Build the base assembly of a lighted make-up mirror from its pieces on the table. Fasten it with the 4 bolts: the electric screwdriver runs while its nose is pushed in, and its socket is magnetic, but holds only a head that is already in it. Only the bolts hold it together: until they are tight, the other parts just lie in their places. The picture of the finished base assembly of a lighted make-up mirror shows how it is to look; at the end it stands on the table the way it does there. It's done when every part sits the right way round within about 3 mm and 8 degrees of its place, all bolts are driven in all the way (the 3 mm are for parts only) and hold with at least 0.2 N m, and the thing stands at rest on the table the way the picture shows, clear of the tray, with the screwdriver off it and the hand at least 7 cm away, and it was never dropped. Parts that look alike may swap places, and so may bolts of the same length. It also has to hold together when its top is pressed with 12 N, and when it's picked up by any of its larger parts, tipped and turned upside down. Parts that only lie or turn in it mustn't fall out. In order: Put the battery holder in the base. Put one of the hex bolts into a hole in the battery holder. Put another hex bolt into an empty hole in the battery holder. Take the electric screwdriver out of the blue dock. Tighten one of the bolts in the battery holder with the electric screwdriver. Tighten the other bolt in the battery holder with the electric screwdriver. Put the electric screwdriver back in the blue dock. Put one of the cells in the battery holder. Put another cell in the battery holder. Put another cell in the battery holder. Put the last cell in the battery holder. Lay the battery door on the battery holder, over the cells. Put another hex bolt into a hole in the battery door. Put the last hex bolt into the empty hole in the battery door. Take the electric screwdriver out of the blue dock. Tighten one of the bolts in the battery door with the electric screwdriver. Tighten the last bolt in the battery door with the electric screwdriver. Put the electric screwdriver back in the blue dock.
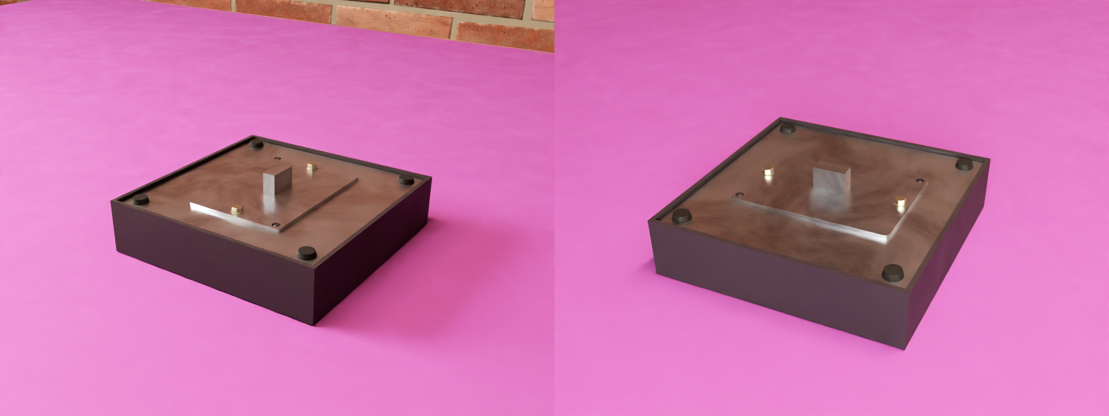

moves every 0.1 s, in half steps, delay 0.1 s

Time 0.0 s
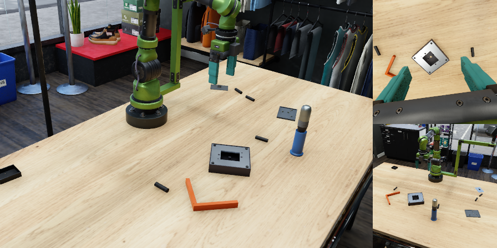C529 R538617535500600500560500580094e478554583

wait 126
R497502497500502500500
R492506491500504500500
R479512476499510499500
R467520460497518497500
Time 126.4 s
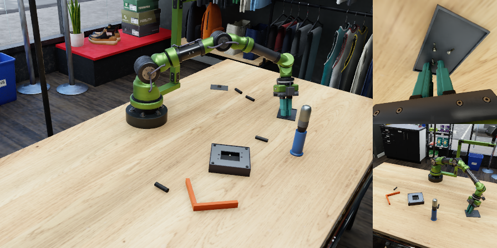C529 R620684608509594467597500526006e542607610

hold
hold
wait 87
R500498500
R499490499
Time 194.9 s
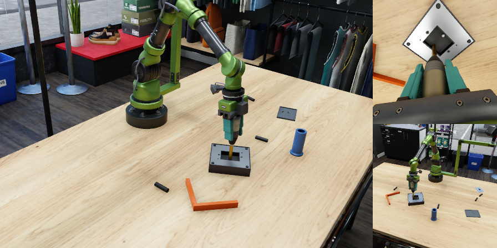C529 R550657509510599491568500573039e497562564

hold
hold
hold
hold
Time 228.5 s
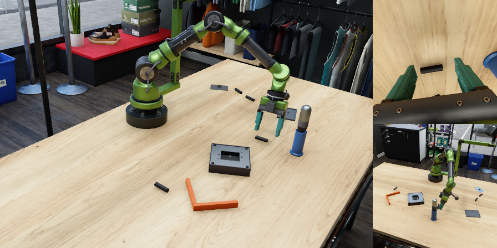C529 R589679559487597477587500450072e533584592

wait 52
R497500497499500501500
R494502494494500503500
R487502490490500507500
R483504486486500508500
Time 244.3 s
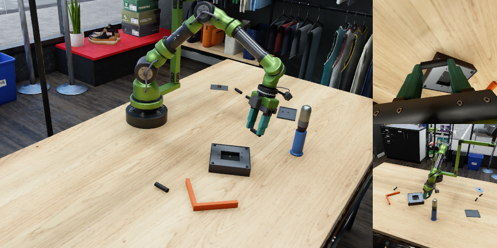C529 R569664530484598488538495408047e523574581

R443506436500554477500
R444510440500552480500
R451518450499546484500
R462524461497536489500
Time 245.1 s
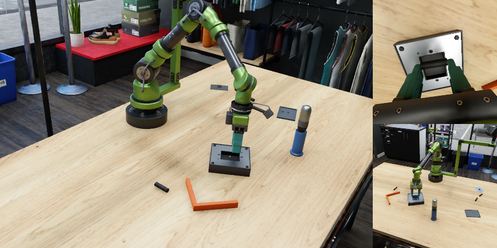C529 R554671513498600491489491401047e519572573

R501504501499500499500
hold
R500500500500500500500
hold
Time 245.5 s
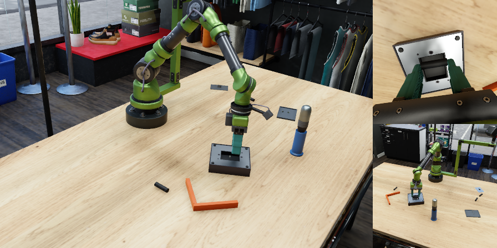C529 R554672513499600491489491401047e519572574

R500500500
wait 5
R500502500
R500504500
R500508500
R500512500e500502492
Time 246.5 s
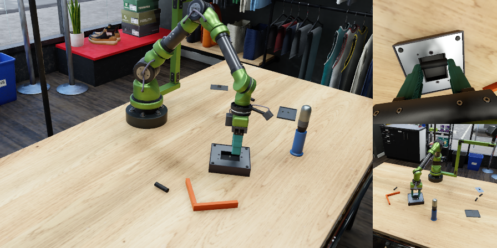C529 R554672513499600491489491401047e520572573

R500514500
R501514501
R500512503501500499500
R500508503
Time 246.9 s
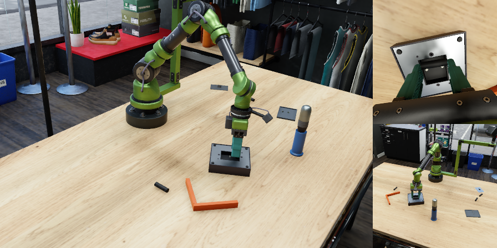C529 R554675514499600491489491401047e520573572

R501504501503500500500
R501502501506500500500
R500502500507500499500
R500502500507500499500
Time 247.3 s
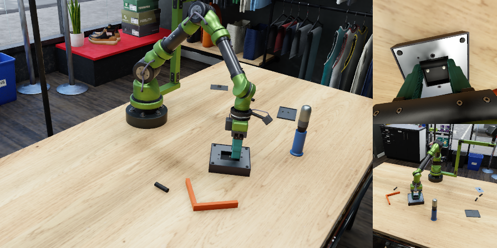C529 R554676514499600494489494401047e520574570

R500502500508500500500
R499502499508500500500
R499504501
hold
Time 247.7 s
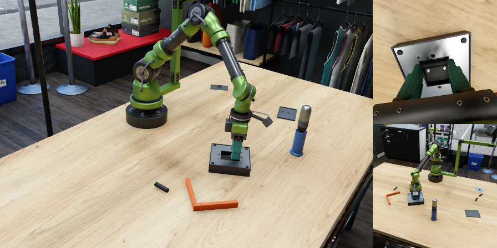C529 R554676514499600500489500401047e520575568

R500504500
R500504500
R500506500
R499508499
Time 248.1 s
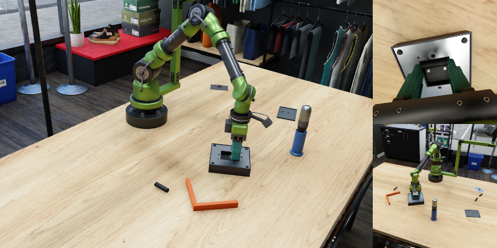C529 R554677514499600500489500401047e521575568

hold
R500504500
hold
hold
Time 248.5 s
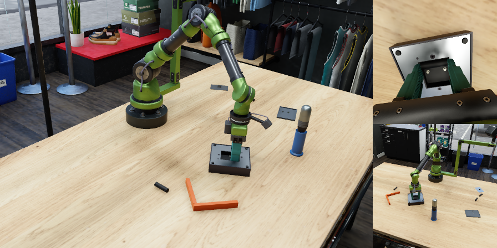C529 R554678514499600500489500401047e521575568

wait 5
R500500500500500500514
R500500500500500500508
hold
hold
hold
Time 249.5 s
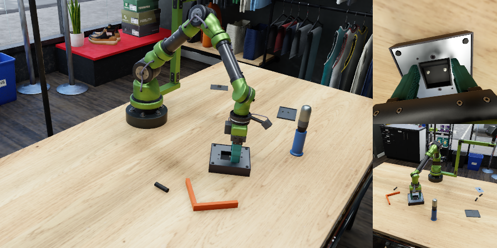C529 R554678514499600500489500401055e521575568

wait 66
R500498500
R500496500
R499488499
R497480497500500500516
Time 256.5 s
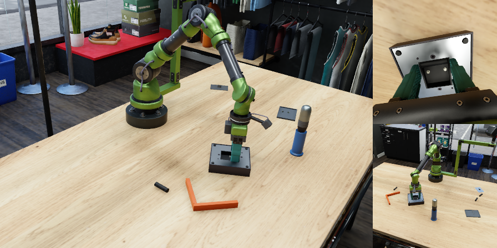C529 R554678514499600500489500401055e520575568

R492474491501494501500
R482472481500486503500
R465476467500478506500
R450486454500470508500
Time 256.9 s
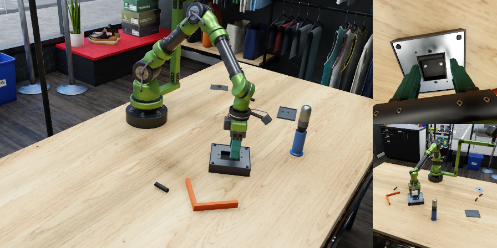C529 R551672511498600500496500400061e518573567

R437498444498462510500
R430506440498456510500
R422508440497456511500
R417508441496454513500
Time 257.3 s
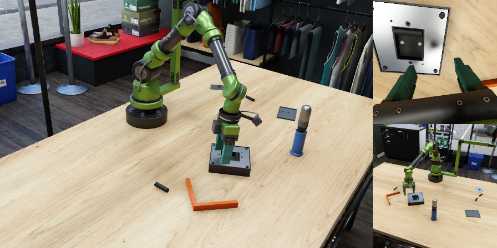C529 R537672499491600497525500403071e514573559

R416506445496454513500
R416504448494454511500
R413504454493456510500
R410506459494458508500
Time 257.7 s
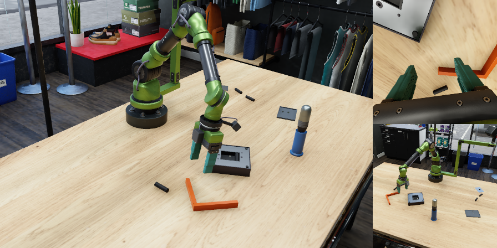C529 R519673487485598489556500417071e508572554

R418512465494462508500
R431518469493468507500
R449520477496478504500
R468520481499488501500
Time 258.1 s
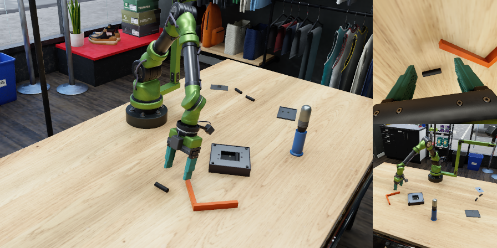C529 R502676480484597481575500434071e502571550

R483518488
R493514493
R499508499499500501500
R500502500
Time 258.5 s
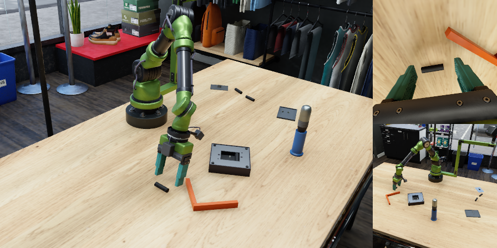C529 R499679478484597480578500437071e502573548

hold
hold
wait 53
R499496499500496500500
R497490497500490500500
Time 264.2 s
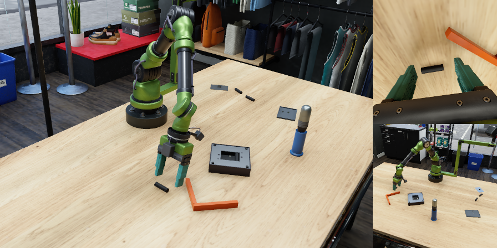C529 R499679478483596479578500437071e502573548

R497480497500478500500
R494470497500464500500
R492460497500454500500
R490456496500446500500
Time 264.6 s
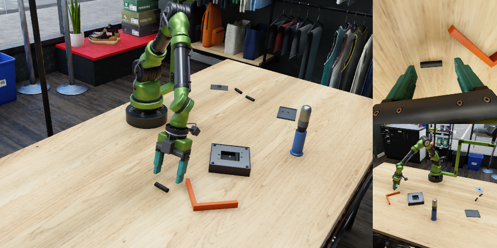C529 R498674477488596476589500454071e496568550

R490460496500442500500
R489468494500440500500
R489478494501440499500
R487484493501440499500
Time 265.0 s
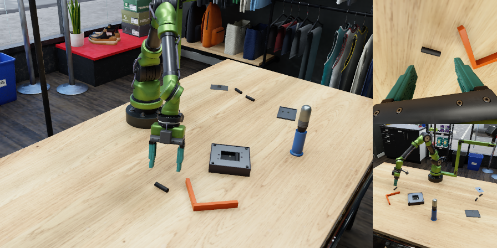C529 R496666476499596473600500496071e485564552

R487488493500440500500
R489490494500440500500
R490492496500440500500
R492496494500440500500
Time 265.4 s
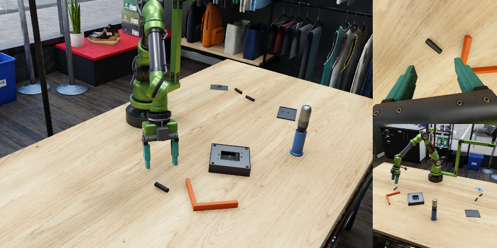C529 R493664475510597476592500539071e476564551

R490500496500440500500
R489502494500438500500e482510481
R489506494500438500500e497512480
R489508494500440500500
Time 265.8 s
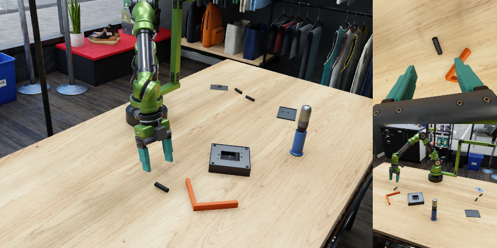C529 R491664474520597483566500575071e472566547

R487510496499440501500e499516476
R487514496499440501500e503518475
R490520496500440500500e500522469
R487526496500440500500e496526465
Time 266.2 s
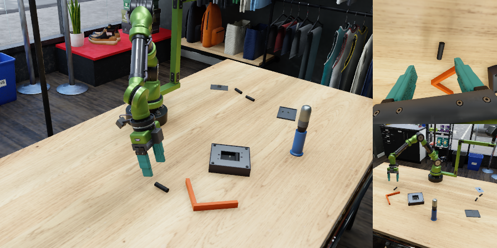C529 R489667473525597493527500596071e472570541

R487534496500440500500e499530462
R489542497500442500500
R490544498500448500500e499534465
R489538497500456500500
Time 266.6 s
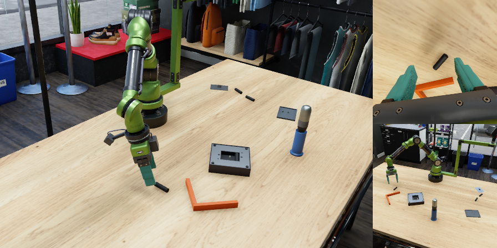C529 R486674472525597504484500599071e471577533

R494526497499468499500
R496516499499482499500
R499506499500492500500
R499502499
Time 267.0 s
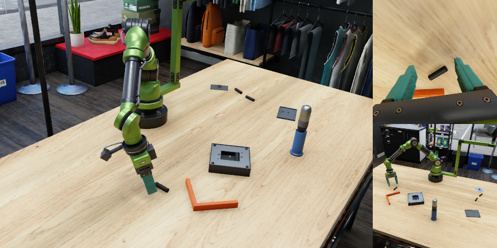C529 R485679471525596509464500593071e470580530

hold
hold
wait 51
R501500501497498503500e511496503
R501500501497498506500
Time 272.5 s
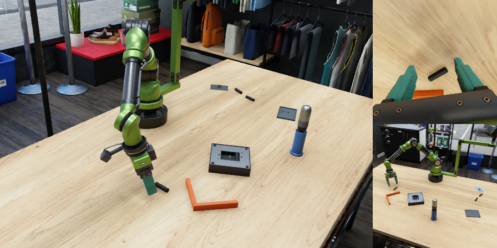C529 R485680471524597509463500593071e471580530

R506500503493492513500
R507500504490488521500
R513500504485482531500
R514502503481478538500
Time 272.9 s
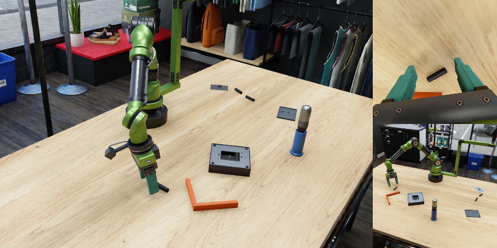C529 R486680472512599505457501590071e478577533

R516502504477476539500
R517500506474476539500
R517500506473474541500
R517500506471474539500
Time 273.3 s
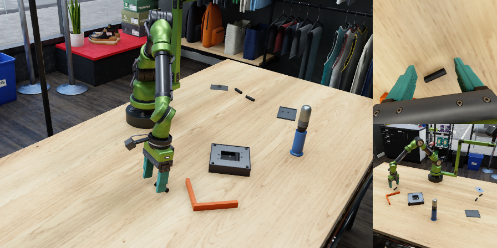C529 R489680473484598486441501581071e493574541

R516502504468476536500
R516502504468476534500
R516502504473480529500
R513502504477484522500
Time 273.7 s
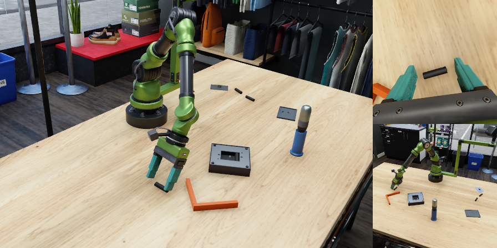C529 R493680474464585461427501568071e511576551

R508506503486488514500
R503508503491494508500
R501510501
R501508501
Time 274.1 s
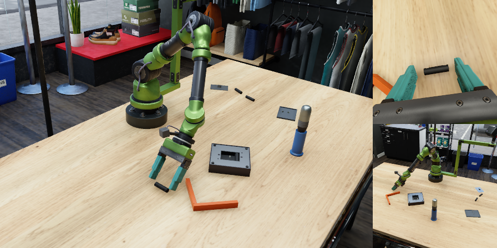C529 R494681475460576450422500563071e520580556

R500506500
R500504500500500500460
R500504500500500500460
R500502500500500500460
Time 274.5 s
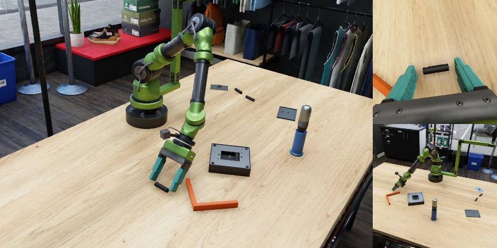C529 R494682475460576450422500563071e521581555

R500500500
R500500500500500500460
R501500499500500500490
R500500500500500500490
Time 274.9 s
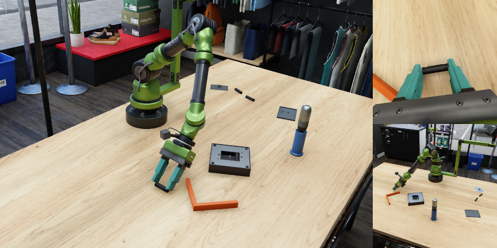C529 R494683475459576450422500563047e521581555

R500500500500500500490
hold
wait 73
R500498500
R500494500
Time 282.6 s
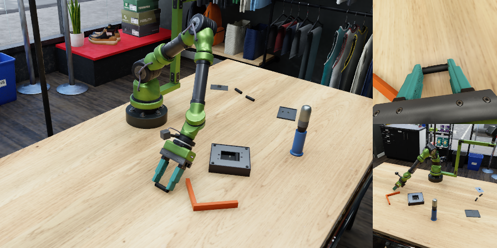C529 R494683475459576450422500563047e521581555

R501486501
R504478501501502499500
R514470506503506497500
R530468510509514494500
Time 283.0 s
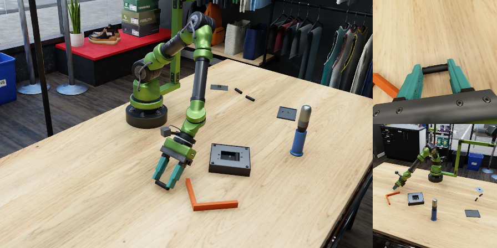C529 R495679475459577451423500564047e517577557

R548472518513524490500
R568480529516532485500e490494498
R583486539519538482500
R593488546519542479500
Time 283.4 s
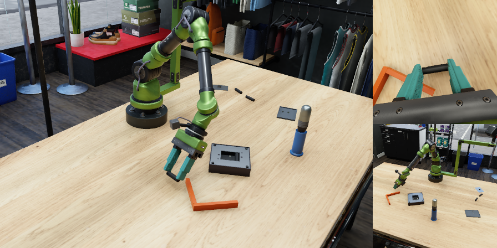C529 R507673480459585466436500577047e514575556

R593488552519544476500
R593488558517546475500
R588488562516546473500
R585488568514546472500
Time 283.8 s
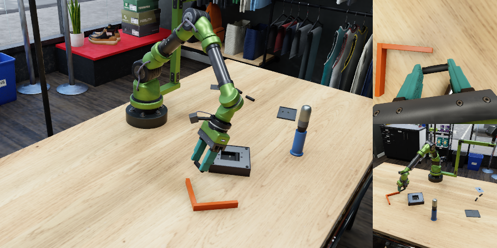C529 R527671492467594491465497594047e515576556

R580486570512546469500
R575488574509546469500
R566492567507540473500
R552500556506532477500
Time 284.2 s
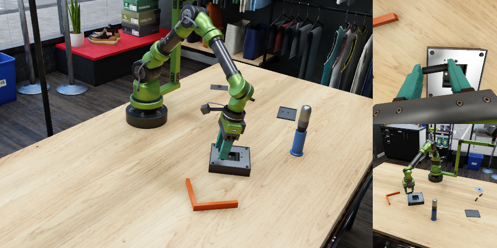C529 R544668507489599506497494600047e513572560

R536508540503524483500
R520514523502514490500
R508516511500508494500
R503514503
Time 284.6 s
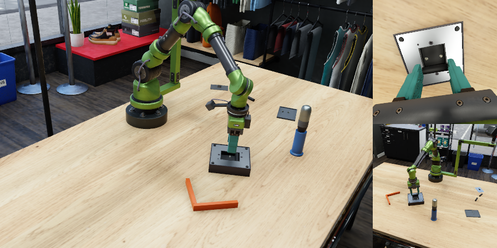C529 R550670514500600509511491599047e512571562

R500508500500500500500
hold
hold
hold
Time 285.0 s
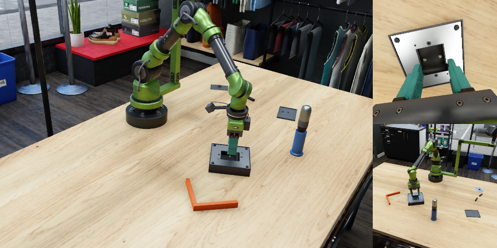C529 R551671515501600509512491599047e512571561

R500500500
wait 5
R500502500
R500506500
R500510500
R500512500
R503514500
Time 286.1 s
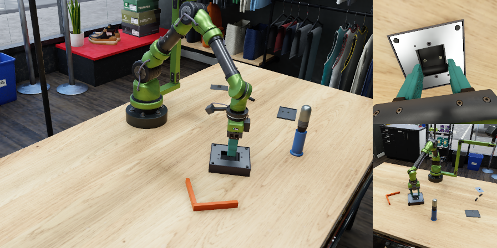C529 R551673515501600509512491599047e513572561

R501514499
R501510499497500500500
R501506499
R501504499497500500500
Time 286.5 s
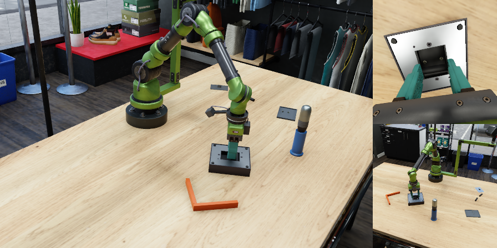C529 R551676514501600508512492599047e514572561

R500502497494500500500
R499502499493500501500
R500502500492500500500
R500502500493500501500
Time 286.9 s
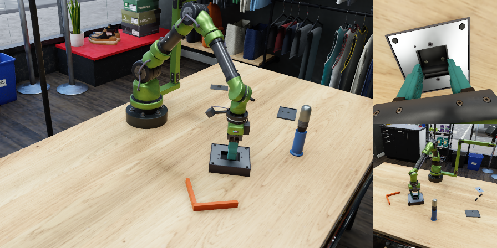C529 R551676514501600503512497599047e514572562

R500502500493500501500
R500504500
hold
R500504500
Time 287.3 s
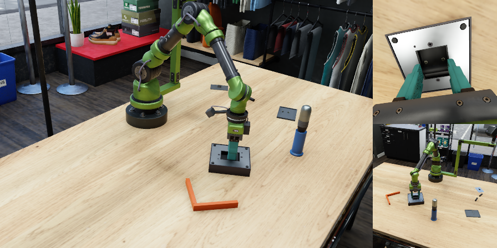C529 R551677514500600500512500599047e514572563

R500504500
hold
R499504501e506502506
hold
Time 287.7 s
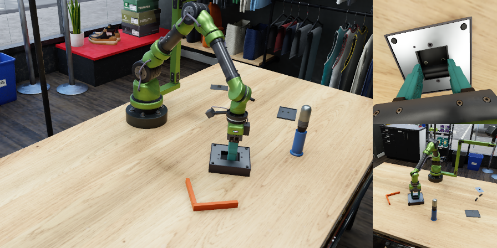C529 R551677514500600500512500599047e515572564

R500504500
hold
R501502499
hold
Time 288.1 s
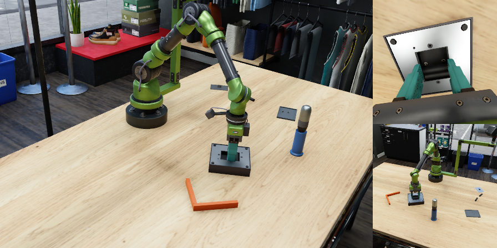C529 R551678514500600500512500599047e515572564

hold
hold
hold
hold
R500500500500500500515
R500500500500500500509
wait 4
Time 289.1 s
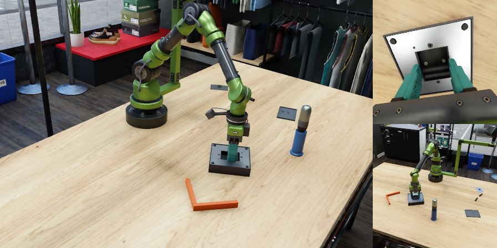C529 R551678514500600500512500599056e516573563

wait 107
R500498500
R499494501500500500515
R500484503
R504474504500498500500
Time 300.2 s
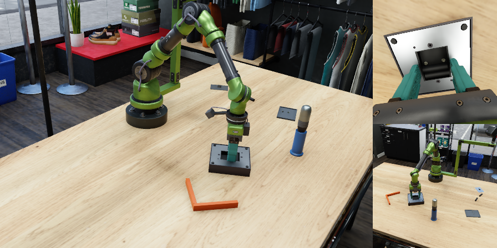C529 R551677514500600500512500599056e515572564

R517470514499496499500
R532472527500492497500
R547482549500488497500
R561490566499486496500
